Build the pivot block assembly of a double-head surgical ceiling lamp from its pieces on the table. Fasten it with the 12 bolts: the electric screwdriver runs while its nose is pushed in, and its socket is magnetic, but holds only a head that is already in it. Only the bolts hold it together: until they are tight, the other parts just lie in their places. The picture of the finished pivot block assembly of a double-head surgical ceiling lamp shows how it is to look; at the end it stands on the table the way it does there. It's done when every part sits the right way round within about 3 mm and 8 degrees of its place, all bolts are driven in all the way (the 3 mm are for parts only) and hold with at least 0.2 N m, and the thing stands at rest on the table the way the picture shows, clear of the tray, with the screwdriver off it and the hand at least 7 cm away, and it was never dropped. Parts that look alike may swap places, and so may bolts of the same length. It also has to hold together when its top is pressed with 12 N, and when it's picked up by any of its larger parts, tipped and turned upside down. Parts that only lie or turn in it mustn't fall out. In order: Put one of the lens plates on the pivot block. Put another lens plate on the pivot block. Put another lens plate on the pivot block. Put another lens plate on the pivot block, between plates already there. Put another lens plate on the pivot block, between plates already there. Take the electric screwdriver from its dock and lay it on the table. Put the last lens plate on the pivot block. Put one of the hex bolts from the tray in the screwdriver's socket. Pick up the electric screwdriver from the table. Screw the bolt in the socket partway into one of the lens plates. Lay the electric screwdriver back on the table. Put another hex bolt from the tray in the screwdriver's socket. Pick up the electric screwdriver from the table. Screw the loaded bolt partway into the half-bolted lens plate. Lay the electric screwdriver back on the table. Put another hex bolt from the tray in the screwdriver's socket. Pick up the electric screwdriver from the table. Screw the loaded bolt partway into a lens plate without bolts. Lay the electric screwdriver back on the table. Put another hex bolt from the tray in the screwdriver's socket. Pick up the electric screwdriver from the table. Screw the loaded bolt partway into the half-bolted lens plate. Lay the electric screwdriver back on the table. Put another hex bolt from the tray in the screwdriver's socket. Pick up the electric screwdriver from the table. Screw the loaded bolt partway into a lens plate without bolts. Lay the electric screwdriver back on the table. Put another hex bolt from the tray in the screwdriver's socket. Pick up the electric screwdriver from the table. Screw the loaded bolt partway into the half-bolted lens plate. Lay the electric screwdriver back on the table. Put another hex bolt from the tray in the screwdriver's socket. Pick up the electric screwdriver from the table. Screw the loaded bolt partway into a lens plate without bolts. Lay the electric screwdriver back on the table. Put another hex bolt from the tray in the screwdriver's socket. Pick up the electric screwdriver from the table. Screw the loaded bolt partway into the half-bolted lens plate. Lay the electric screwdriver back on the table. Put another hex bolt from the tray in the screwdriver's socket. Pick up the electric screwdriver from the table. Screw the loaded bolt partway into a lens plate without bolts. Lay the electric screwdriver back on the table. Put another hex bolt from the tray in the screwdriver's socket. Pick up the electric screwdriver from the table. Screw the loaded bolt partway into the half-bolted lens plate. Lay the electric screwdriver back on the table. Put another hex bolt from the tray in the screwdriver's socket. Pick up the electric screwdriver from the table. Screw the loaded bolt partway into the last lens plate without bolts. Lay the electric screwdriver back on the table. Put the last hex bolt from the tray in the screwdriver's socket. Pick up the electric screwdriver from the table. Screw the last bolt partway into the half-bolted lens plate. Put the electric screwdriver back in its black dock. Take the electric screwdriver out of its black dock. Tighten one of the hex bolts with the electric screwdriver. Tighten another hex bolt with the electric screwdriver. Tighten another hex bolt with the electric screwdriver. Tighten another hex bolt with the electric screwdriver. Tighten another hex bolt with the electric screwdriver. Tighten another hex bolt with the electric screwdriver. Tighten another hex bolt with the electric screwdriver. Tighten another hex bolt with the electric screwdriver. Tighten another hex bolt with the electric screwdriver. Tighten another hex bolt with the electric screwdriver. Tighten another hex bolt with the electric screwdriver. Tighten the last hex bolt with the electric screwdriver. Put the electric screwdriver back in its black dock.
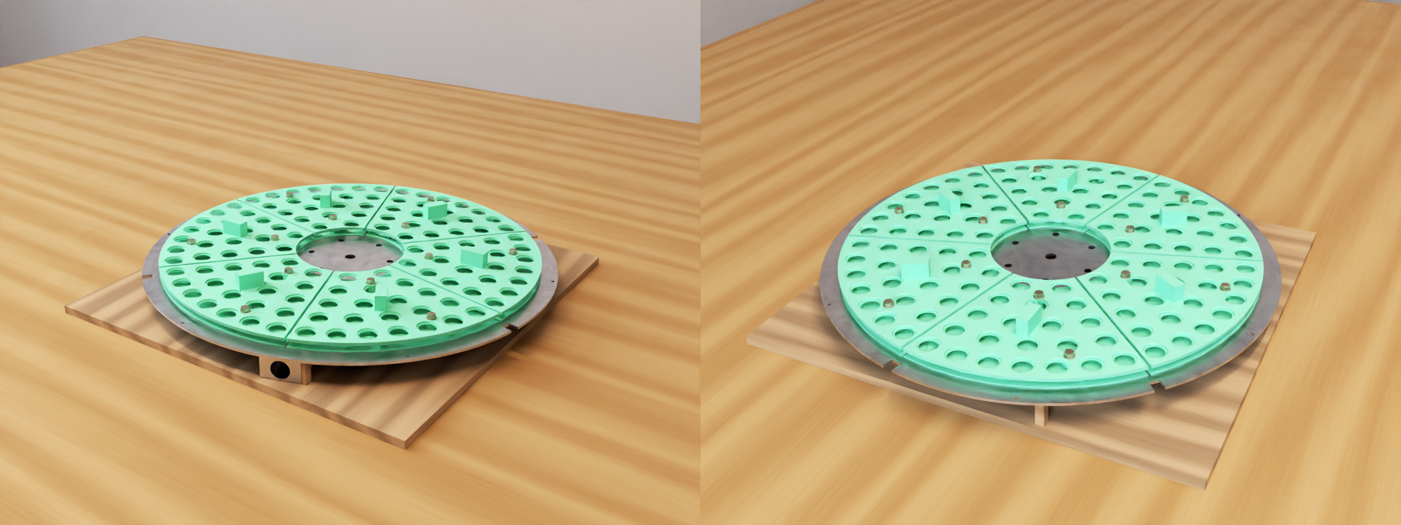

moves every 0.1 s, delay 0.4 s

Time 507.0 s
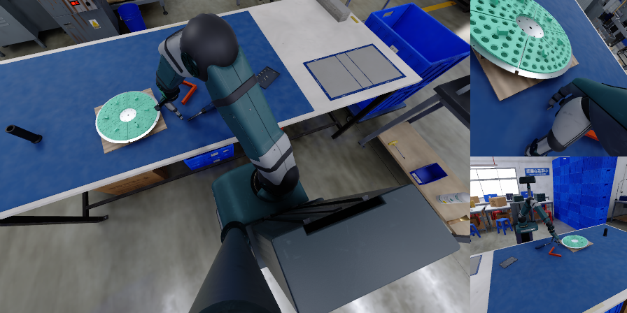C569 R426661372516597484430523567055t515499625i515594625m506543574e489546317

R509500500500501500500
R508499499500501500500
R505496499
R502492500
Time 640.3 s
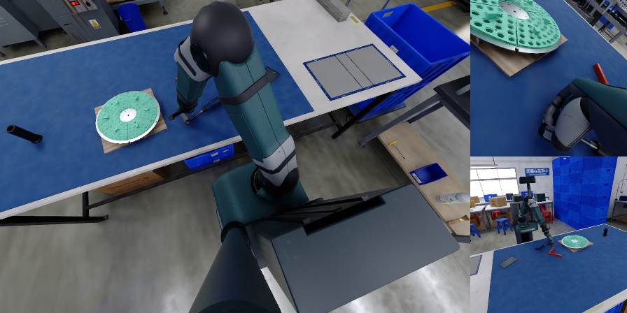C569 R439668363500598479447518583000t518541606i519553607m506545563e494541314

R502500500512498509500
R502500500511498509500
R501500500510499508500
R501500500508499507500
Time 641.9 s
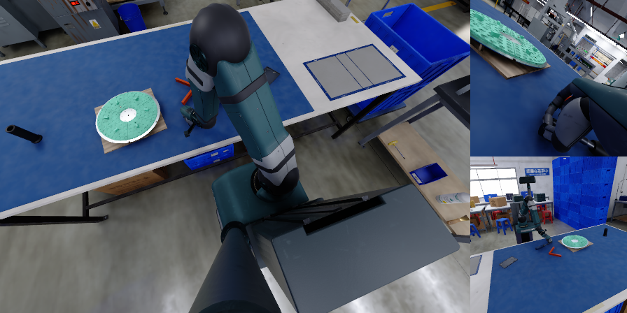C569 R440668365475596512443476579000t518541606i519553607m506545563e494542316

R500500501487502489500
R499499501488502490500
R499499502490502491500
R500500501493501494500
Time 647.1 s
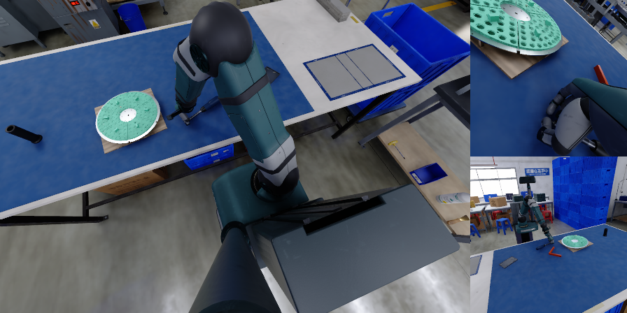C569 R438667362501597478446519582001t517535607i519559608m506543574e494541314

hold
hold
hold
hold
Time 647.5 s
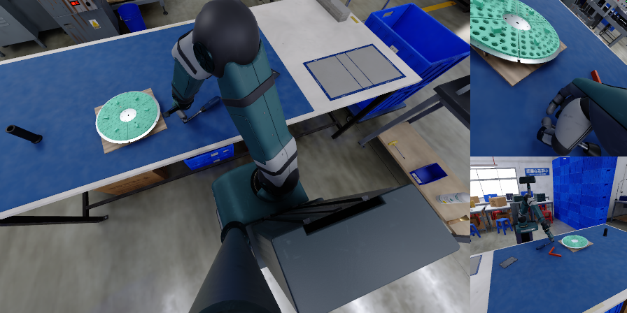C569 R437661362501597478445519581001t517535607i519559608m506543574e497538311

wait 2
Rt500497504i499504505m500500504
Rt500487513i498517515m499504521
Rt500471518i498534517m497525543
Rt501460513i502539510m498550546
Rt500468505i504527502m499558530
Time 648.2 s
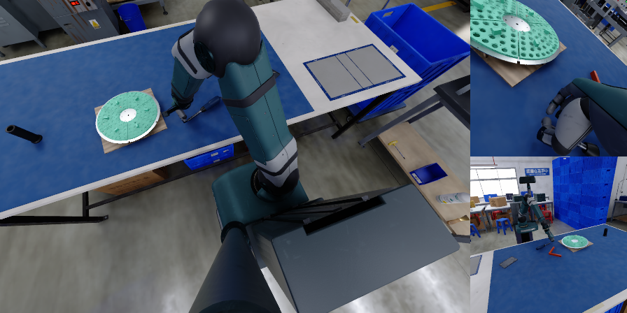C569 R437661362502597478445519581001t517535607i519559608m506543574e497538311

Rt498479498i504512499m500536510
Rt497491498i503506499m500520500
Rm500508499
Rm500506500
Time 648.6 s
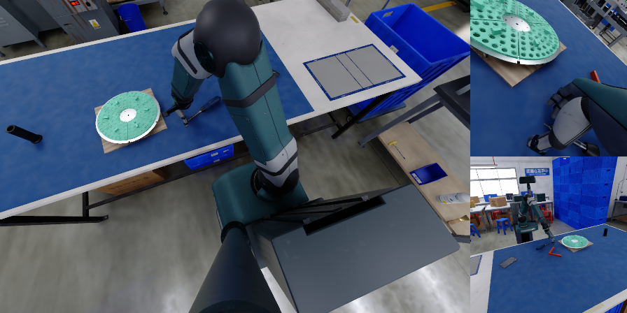C569 R437661362502597478445520581069t518502625i518596626m504575622e497538311

R500495500t500516501i500488501m500488500
R500488500t500511501m500487500
R507482505502500500500t500514501i500487500m500488500
R518480512504499500500t500511500i500490500m500488500
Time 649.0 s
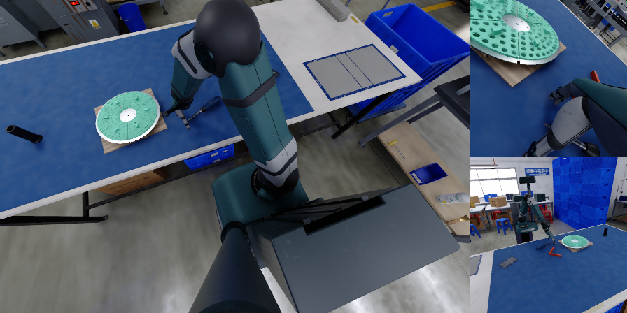C569 R437661362502597478445519581096t515488623i521605624m504605625e497538311

R529483518506499500500t500503500i500499500m500499500
R536491523508500500500t500512500i500493501m500495500
R538496526509500500500t501523498i500486499m500492499
R538499526509500499500t502532495i499479498m500488498
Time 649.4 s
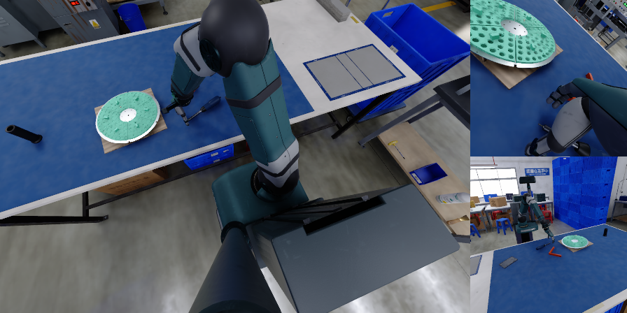C569 R439655363501598479445518582075t515502625i521591625m504592625e499536309

R535499523509500499500t502528494i499480497m500487498
R530499519508500499500t499485501i500508500m500502501
R523498515506500499500
R517499511504500499500
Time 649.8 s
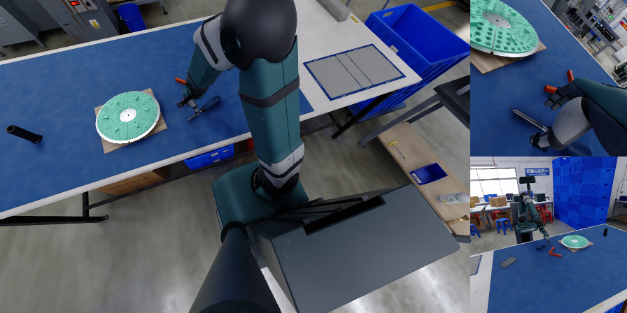C569 R453652373501600491444508583047t516520624i521579626m504584625e507533307

R510499508502500499500
R505500504i500501500
hold
R501500500
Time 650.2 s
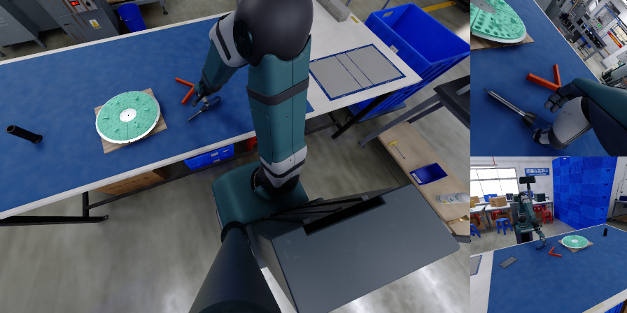C569 R464651380503600501445501583050t515516624i521581625m504582625e511532308

hold
hold
hold
hold
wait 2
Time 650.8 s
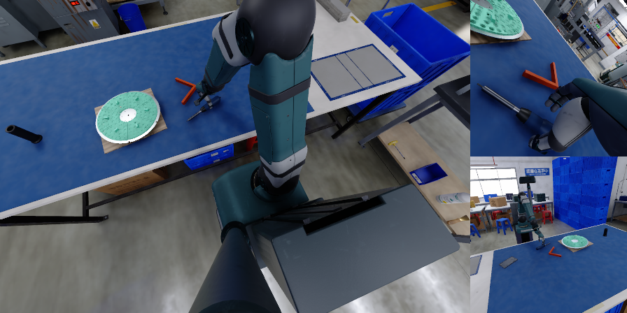C569 R466651381504600502445500583058t515510624i521583625m504583625e512532308

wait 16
R500501500
R498506502501498499500
R495511504502495498500
R494515505503494497500
R495517505502494497500
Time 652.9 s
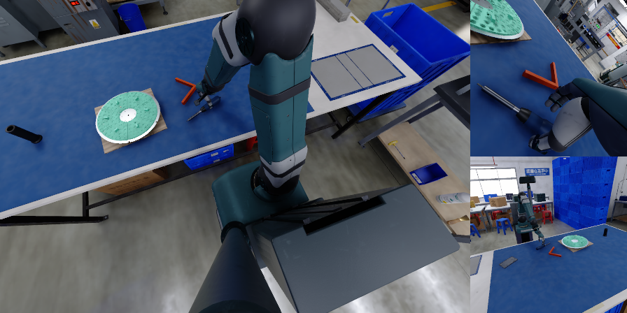C569 R465651381504600502445500583058t515510624i521583625m504583625e512532308

R497517503502496498500
R498515502501498499500
R499512500
R500510500
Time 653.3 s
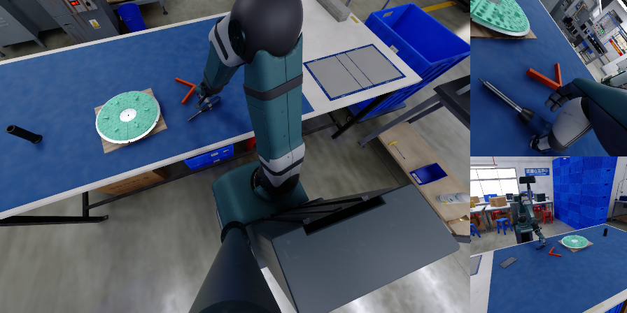C569 R464656383507600505439500579058t515510624i521583625m504583625e510534312

hold
hold
R500500500
Rt500506500i500495500m500495500
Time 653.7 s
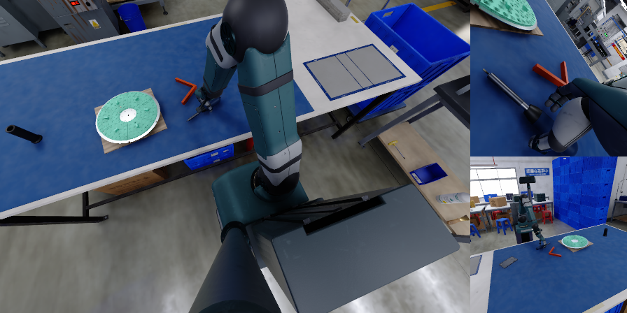C569 R463662384508599506437500578058t515510624i521583625m504583625e507537317

hold
Ri500495500m500495500
Rt500504500i500495500m500495500
Rt500504500i500496500m500496500
Rt500502500i500498500m500499500
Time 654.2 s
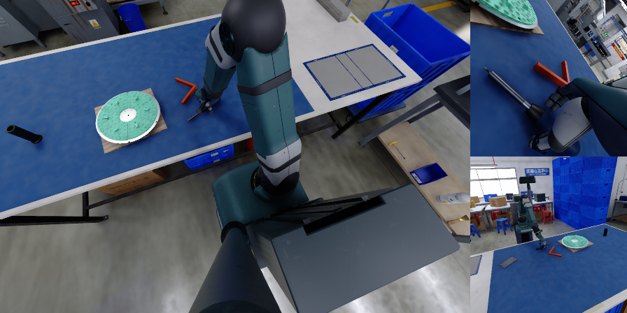C569 R463663384508599506437500578057t515511624i521583625m504582625e506538317

Rt501512498i500493499m500496499
Rt501521496i500487498m500492498
Rt501520496i500487498
Rt502522493i500486496m500491497
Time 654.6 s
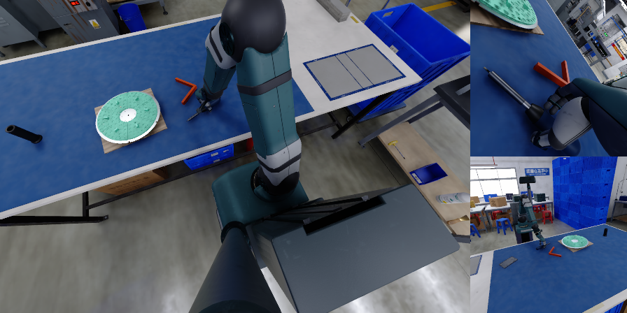C569 R463663384508599506437500578044t515517624i521576625m504576625e506538317

Rt502521493i499485496m500493498
Rt502524492i499483495m500491498
R500500500i499483495
Rt502525491i500483495m501491498
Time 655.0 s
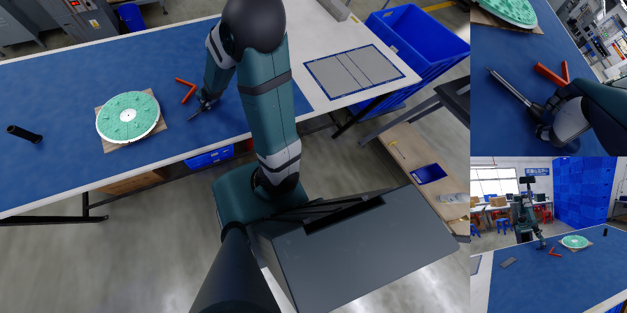C569 R463663384508599506437500578026t516528623i521569624m504570624e506538318

hold
hold
hold
hold
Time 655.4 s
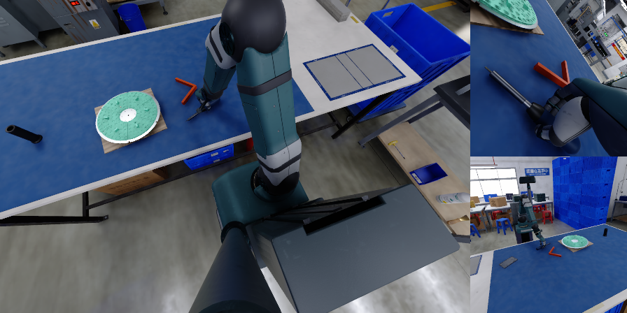C569 R463663384508599506437500578024t516528623i520567624m504568624e506538317

hold
hold
hold
hold
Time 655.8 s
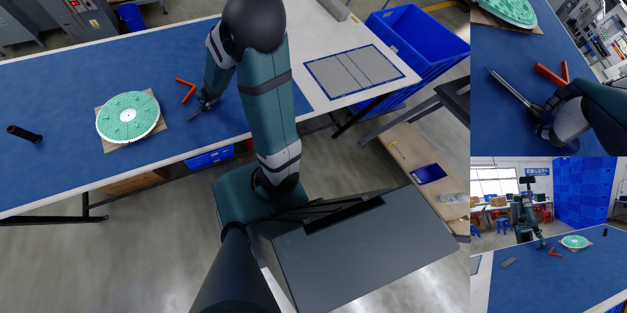C569 R463663384508599506437500578024t516528623i521567624m505568624e506538317

hold
R500497500
R499489500t503526491
R498479501501499500500
R496471502501498500500
R491468504502496499500
R482468506504493499500
R474470507507490499500
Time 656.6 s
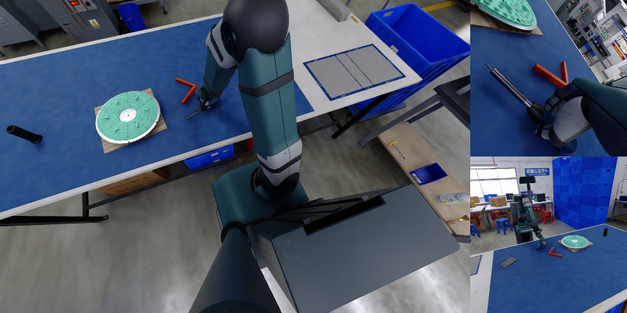C569 R463660384508599506437500578024t516528624i521567624m505568625e507537316

R467474508509488499500
R464478509510487499500
R462481508511486498500
R461482507512486498500
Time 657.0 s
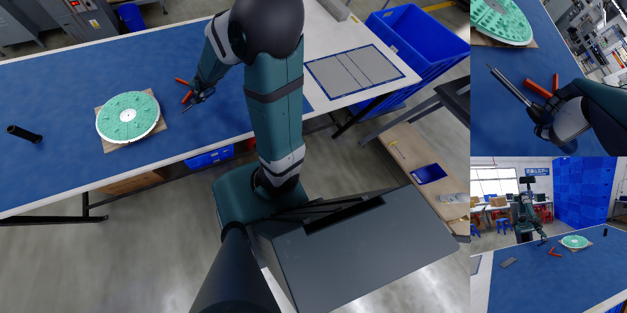C569 R458648386509599511431498573024t516528624i521567625m505568625e510533310

R462483506512486499500
R463484505513486499500
R463484504515485498500
R463485502516485498500
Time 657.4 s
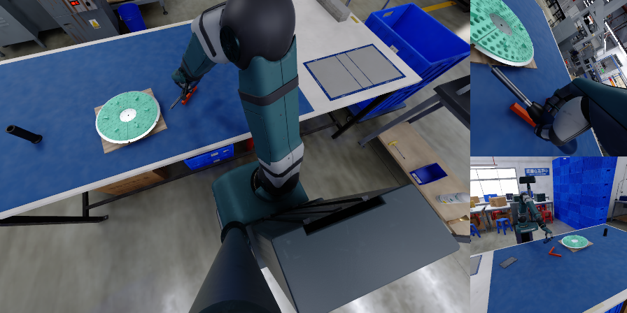C569 R443639391507596527418490557024t517528624i521567625m505568625e507533309

R463486501516486499500t501526490
R463487500516486499500
R463489499517487499500
R463490499518487499500
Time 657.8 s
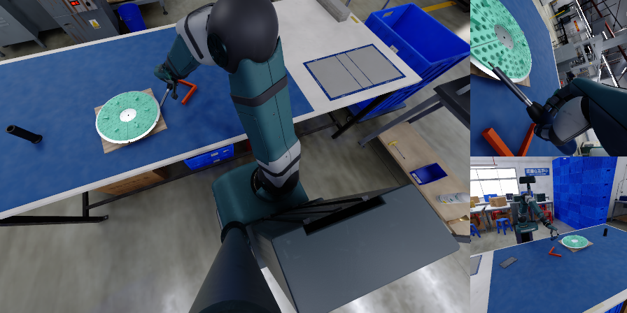C569 R427632394502588547408484535024t517528624i521567625m505568625e502535310

R464491499518488499500
R463491498517489499500
R463491497517489499500
R462491496518489499500
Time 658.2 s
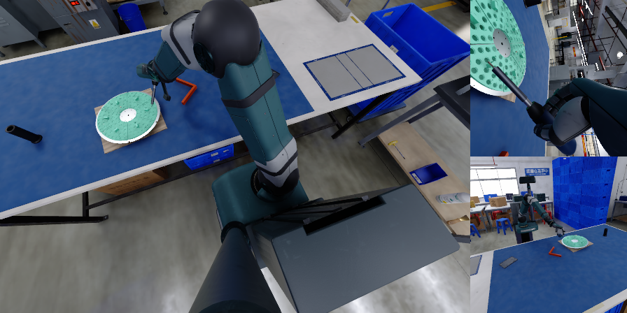C569 R411627395493575566403480512024t517528624i521567625m505568625e497538311

R461491495518490499500
R461492495518491500500
R461492494517492500500
R461492493517492500500
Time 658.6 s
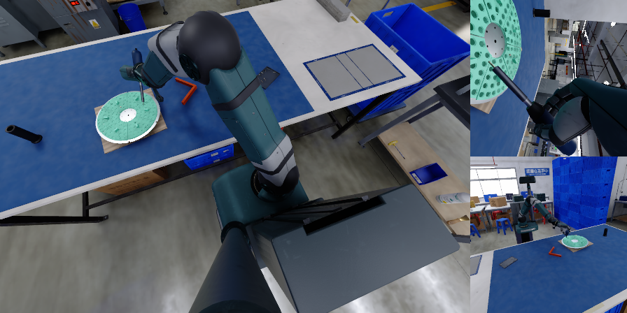C569 R395623396483556581402482492024t517528624i521567625m505568625e490543312

R460492491516493500500
R459494490515493501500
R457495489514494501500
R457496488513494501500
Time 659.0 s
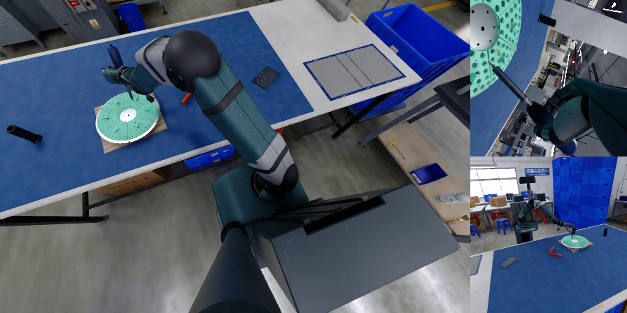C569 R379619395473535590404488475024t517528624i521567625m505568625e481549314

R458496488513495501500
R460498489512495501500
R466503490509496501500
R475509492507497501500
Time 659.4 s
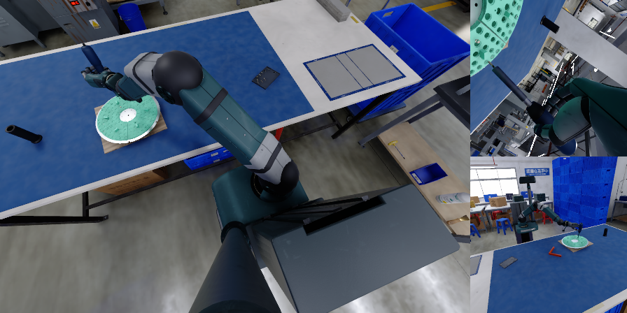C569 R361616392464515592407494464024t517529624i521567625m505568625e472558314

R484515494505498501500
R492518497
R497517498
R500512499
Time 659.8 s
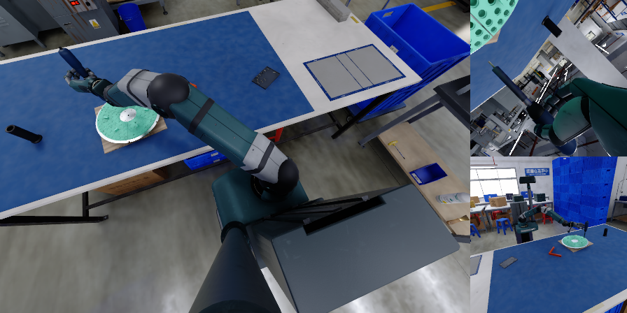C569 R345616388458501591409499458024t517529624i521567625m505568625e464570315

R501506499
hold
hold
hold
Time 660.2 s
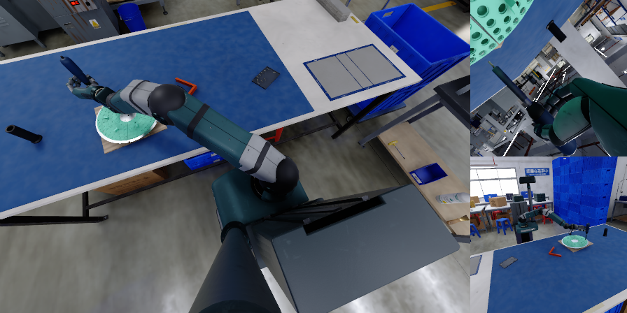C569 R342623387457498590410500457024t517529624i521567625m505568625e460578315

Rt500525490
hold
hold
hold
hold
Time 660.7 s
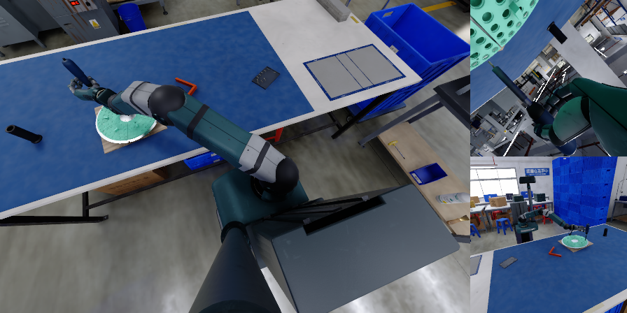C569 R342624387457498590410500457024t517529624i521567625m505568625e460579315

hold
hold
hold
hold
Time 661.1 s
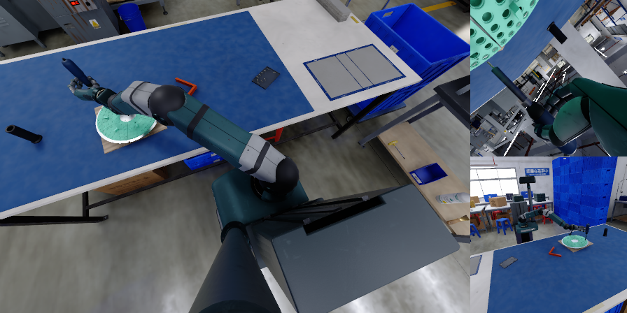C569 R342624387457498590410500457024t516529623i521567625m505568625e460579315

hold
hold
hold
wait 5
Rt501525491
